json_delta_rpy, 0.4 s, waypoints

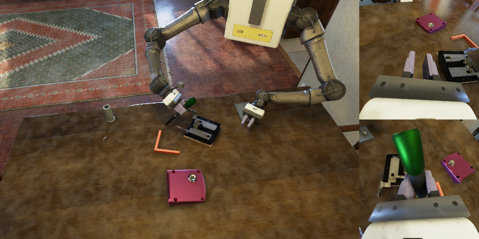R 592 -208 192, 19 83 -53, 93 2 35, 29. L 526 104 131, 93 -25 -29, -26 -97 0, 22. Base. Camera 1345 79 1095, -59 -24 -77, -36 93 -1

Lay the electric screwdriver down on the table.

{"right": {"position": {"x": 4.4, "y": -73.6, "z": -45.2}, "rotation": {"roll": -22.8, "pitch": -0.3, "yaw": 18.3}, "grip": 0.19}, "left": {"position": {"x": 0.4, "y": 0.2, "z": 0.1}}, "base": {"forward": -0.1, "left": -0.1, "turn_left": 0.0}}
